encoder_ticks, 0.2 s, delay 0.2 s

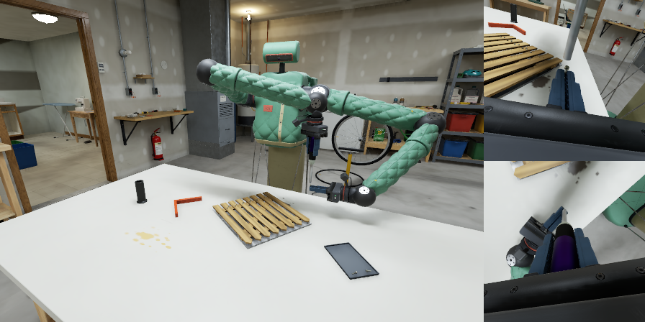R joints 105 -5 -102 100 -77 74 -44, 533 333 264, -1 1 -100, -56 -83 0, 30. L joints 36 80 -72 111 -7 58 -123, 527 348 93, -1 -100 -6, -100 1 0, 2. Torso joints 676. Base. Camera 1536 539 539, -83 -46 -31, -48 88 0
3246,1991,892,3185,1177,2889,1545,30,2458,2961,1227,3311,1964,2709,652,2,676,0,0,2048

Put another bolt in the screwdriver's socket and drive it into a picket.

3240,1986,886,3186,1169,2883,1550,19,2459,2961,1227,3311,1964,2709,652,4,676,0,0,2048
